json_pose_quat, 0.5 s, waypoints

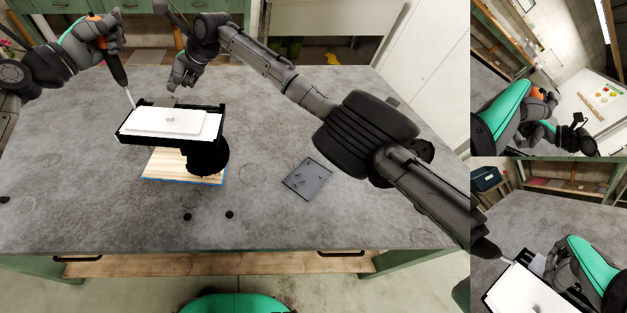R 626 172 229, -28 57 -78, 96 16 -22, 0, tips 17 41 106, 20 51 108, 7 44 65, -10 42 57, -21 41 52. L 605 204 392, 27 -96 7, -96 -27 -9, 0, tips 36 -64 103, 20 -36 70, 6 -35 70, -9 -32 64, -22 -32 60. Base. Camera 135 -2 531, 64 -1 -77, -1 -100 0
{"right": {"position": [0.626, 0.172, 0.229], "rotation": [0.310, -0.635, -0.696, -0.123], "gripper": 0.000, "thumb": [0.017, 0.041, 0.106], "index": [0.020, 0.051, 0.108], "middle": [0.007, 0.044, 0.065], "ring": [-0.010, 0.042, 0.057], "little": [-0.021, 0.041, 0.052]}, "left": {"position": [0.605, 0.204, 0.392], "rotation": [0.414, 0.523, -0.438, 0.602], "gripper": 0.000, "thumb": [0.036, -0.064, 0.103], "index": [0.020, -0.036, 0.070], "middle": [0.006, -0.035, 0.070], "ring": [-0.009, -0.032, 0.064], "little": [-0.022, -0.032, 0.060]}, "base": [0.000, 0.000, 0.000]}

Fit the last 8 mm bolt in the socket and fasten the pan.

{"right": {"position": [0.627, 0.173, 0.228], "rotation": [0.310, -0.636, -0.696, -0.123], "thumb": [0.018, 0.045, 0.104], "index": [0.020, 0.048, 0.105], "ring": [-0.011, 0.042, 0.057], "little": [-0.021, 0.041, 0.053]}, "left": {"position": [0.606, 0.205, 0.432], "rotation": [0.418, 0.522, -0.435, 0.603], "thumb": [0.034, -0.065, 0.102], "index": [0.021, -0.045, 0.055], "middle": [0.005, -0.042, 0.057], "ring": [-0.009, -0.045, 0.054], "little": [-0.023, -0.040, 0.050]}}
